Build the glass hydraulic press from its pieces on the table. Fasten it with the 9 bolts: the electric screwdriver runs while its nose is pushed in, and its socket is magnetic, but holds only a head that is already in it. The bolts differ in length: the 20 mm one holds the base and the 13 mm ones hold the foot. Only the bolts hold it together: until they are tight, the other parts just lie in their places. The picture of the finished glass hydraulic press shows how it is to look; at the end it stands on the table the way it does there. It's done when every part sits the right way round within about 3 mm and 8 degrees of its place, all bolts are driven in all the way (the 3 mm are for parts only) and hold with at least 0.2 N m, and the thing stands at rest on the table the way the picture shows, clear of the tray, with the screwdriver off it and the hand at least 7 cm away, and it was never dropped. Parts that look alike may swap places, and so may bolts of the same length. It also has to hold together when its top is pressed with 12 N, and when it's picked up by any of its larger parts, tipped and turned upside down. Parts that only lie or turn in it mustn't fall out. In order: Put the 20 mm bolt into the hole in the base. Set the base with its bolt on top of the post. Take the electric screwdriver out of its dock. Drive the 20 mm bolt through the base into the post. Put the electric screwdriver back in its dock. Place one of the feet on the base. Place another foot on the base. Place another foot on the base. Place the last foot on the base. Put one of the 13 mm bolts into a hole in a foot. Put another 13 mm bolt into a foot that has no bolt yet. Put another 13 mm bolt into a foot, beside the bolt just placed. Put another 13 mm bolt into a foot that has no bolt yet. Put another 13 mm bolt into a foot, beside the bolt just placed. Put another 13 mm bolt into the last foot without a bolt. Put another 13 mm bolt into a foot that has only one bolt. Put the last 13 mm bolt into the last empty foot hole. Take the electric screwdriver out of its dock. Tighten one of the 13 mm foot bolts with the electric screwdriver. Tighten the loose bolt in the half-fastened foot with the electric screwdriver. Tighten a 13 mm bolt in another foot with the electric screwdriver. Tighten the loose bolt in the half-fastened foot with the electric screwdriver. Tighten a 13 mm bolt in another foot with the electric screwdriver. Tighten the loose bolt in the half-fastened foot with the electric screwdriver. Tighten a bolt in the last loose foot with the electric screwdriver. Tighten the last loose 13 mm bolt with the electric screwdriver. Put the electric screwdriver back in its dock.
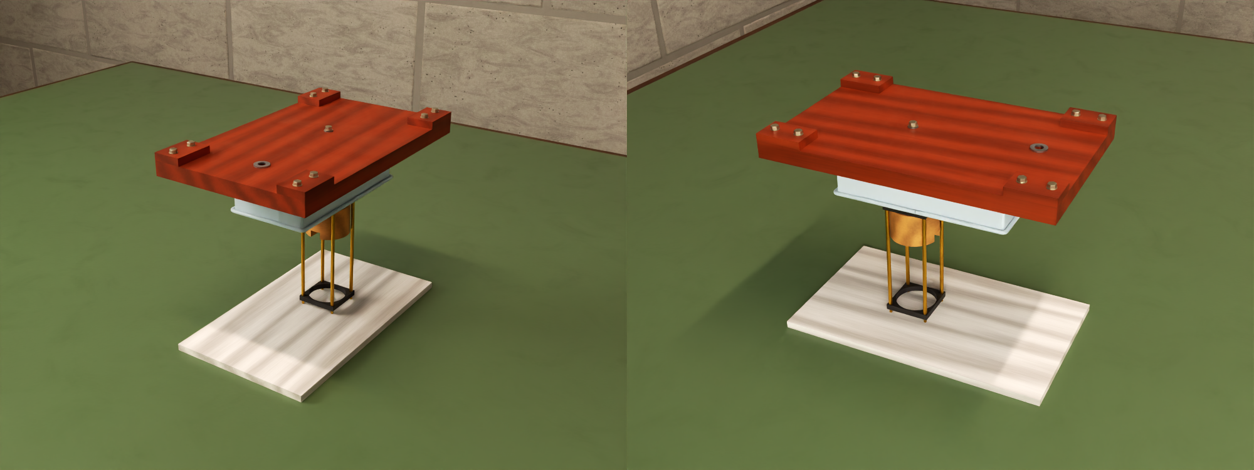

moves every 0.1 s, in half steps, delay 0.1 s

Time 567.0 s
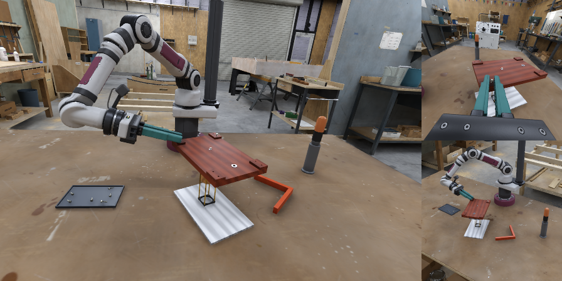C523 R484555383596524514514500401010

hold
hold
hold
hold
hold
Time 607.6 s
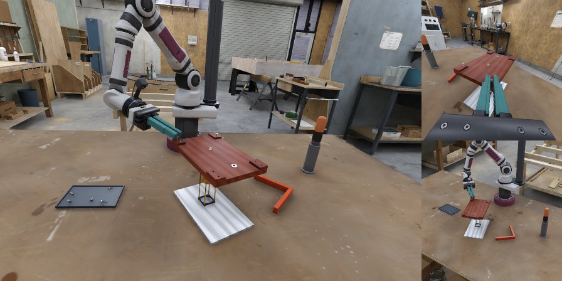C523 R481555386583524449447501415011

hold
hold
hold
hold
hold
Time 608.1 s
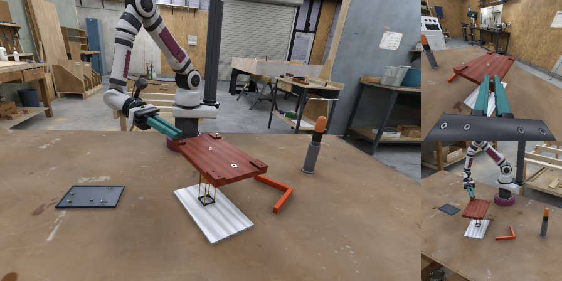C523 R481555386583524449447501415010

hold
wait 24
R500498500
R500496500
R495490497502502501500
R488486495504504507500
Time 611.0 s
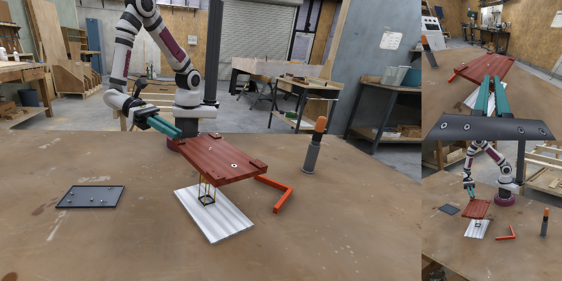C523 R481555386583524449447501415010

R476490491509508516500
R461504483518512524500
R446520479524516532500
R436534476530520537500
R430544475533524538500
